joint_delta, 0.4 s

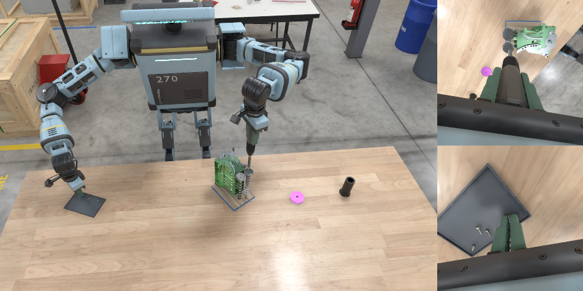R joints 64 62 -70 83 -107 70 70, 451 -463 19, -1 0 -100, -77 -64 1, 4. L joints 120 43 -87 87 -81 102 -24, 526 262 373, 0 0 -100, -94 -34 0, 31. Torso joints 475. Base. Camera 1338 77 1191, -69 6 -72, 9 100 0

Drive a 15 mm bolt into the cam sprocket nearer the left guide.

R502497501493501501494503 L500500500500500500500469 B500500500
